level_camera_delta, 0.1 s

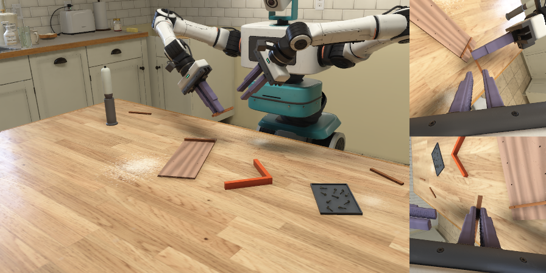R 31 393 1282, 54 71 -46, -54 70 46, 9. L 112 327 1253, -54 71 45, -31 -67 67, 21. Base. Camera 1275, -1 35 94, 100 3 0

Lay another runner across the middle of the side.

R500500500500500500497 L502500502512484489500 B500500500
